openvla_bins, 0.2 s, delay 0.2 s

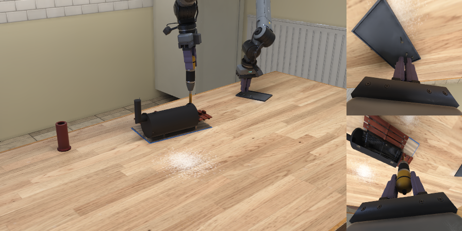R 67 -192 1532, 12 93 34, 35 -36 87, 35. L 340 -128 1930, -4 80 59, -97 10 -20, 8. Base. Camera 647, -1 -93 -38

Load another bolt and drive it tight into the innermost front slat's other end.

128 130 129 128 128 128 0 128 128 128 128 128 128 24 128 128 128
